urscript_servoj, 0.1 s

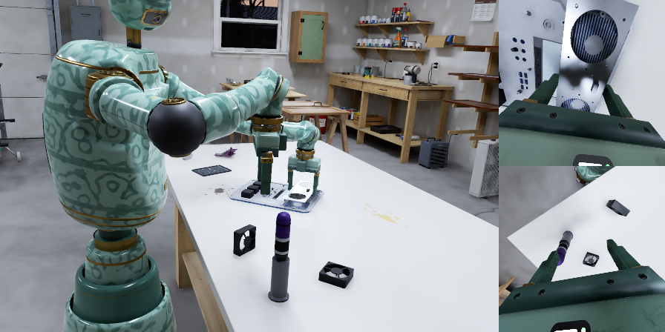R joints 93 62 -77 122 134 -121 102, 413 -271 251, 0 0 -100, 1 100 0, 90. L joints 66 23 -53 49 86 -105 -65, 612 277 42, 0 0 -100, 90 -44 0, 82. Torso joints 310. Base. Camera 321 -1182 557, 6 96 -28, 100 -5 4
servoj([1.6207, 1.0774, -1.3509, 2.1222, 2.3366, -2.1148, 1.7734]) # right
rq_move(47) # right
servoj([1.1507, 0.3990, -0.9220, 0.8605, 1.5030, -1.8293, -1.1384]) # left
rq_move(64) # left
set_torso([0.310])
set_base([0.000, 0.000, 0.0000])

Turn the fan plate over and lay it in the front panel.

servoj([1.1509, 0.3947, -0.9229, 0.8548, 1.4998, -1.8253, -1.1405]) # left
rq_move(87) # left
set_base([0.000, 0.000, -0.0003])
